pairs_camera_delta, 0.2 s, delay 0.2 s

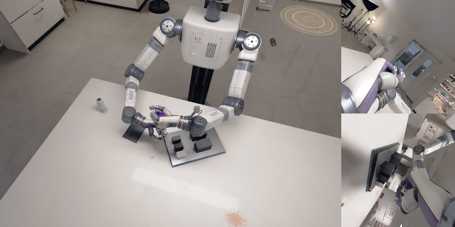R -41 139 1003, 46 85 -24, 87 -39 30, 0, tips 18 42 106, 19 54 108, 7 45 66, -10 42 59, -22 40 54. L -85 -28 854, -69 -62 38, 71 -45 55, 0, tips 36 -65 102, 20 -36 70, 5 -34 71, -9 -29 68, -21 -28 68. Base. Camera 1784, 2 -56 -83

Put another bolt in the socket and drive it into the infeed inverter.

R: position x=+0 y=-1 z=-1 thumb thumb_x=+1 thumb_y=+6 thumb_z=-4 index index_x=+1 index_y=-5 index_z=-3 middle middle_x=+0 middle_y=+0 middle_z=-3 ring ring_x=+0 ring_y=+1 ring_z=-3 little little_x=+0 little_y=+1 little_z=-3 | L: position x=+0 y=-1 z=+0 rotation rx=-0.3 ry=+0.2 rz=-0.2 thumb thumb_x=-3 thumb_y=-5 thumb_z=-2 index index_x=+1 index_y=-7 index_z=-14 middle middle_x=+0 middle_y=-8 middle_z=-14 ring ring_x=-2 ring_y=-13 ring_z=-19 little little_x=-2 little_y=-13 little_z=-21 | base forward=+0 left=+0 turn_left=+0.0
